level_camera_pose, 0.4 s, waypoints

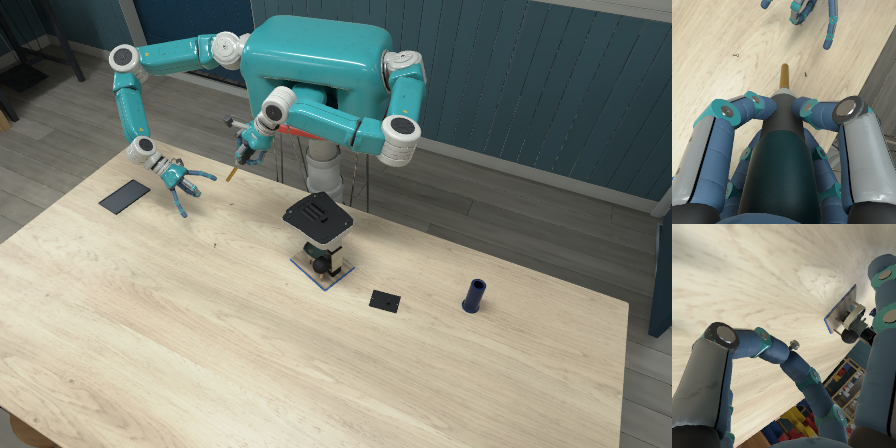R -445 972 1013, 69 70 -20, 52 -66 -54, 0, tips 0 -5 111, 75 0 122, 0 6 111, -75 0 122. L -257 760 951, -55 82 16, -64 -53 55, 22, tips 0 17 123, 16 0 123, 0 -19 122, -18 0 122. Base. Camera 1079, -1 74 67, 100 1 0
R389743503569570480552434446000t500500500i500500500m500500500r500500500 L436690488445582516436447555022t500500500i500500500m500500500r500500500 B500500500

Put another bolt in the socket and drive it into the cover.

R401741498577559477496467406000t500509493i501500500m500486488r499500499 L436690488445582516436446555008t500477486i468495477m502533477r528494483 B501500500
